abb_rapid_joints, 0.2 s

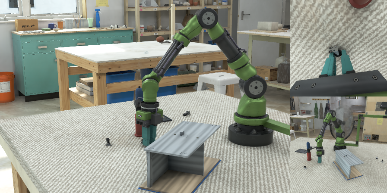R joints 26 31 6 113 -13 40 -133, 374 -137 18, 5 1 -100, -97 -23 -5, 19. Camera 1087 1149 540, -46 -85 -23, -88 48 -2
MoveAbsJ [25.9,30.9,6.0,112.6,-13.0,40.0,-132.7], vmax, fine, tool0;
g_MoveTo 18.7;

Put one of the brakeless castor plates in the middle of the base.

MoveAbsJ [26.1,29.1,6.3,113.3,-12.4,39.8,-132.3], vmax, fine, tool0;
g_MoveTo 12.8;
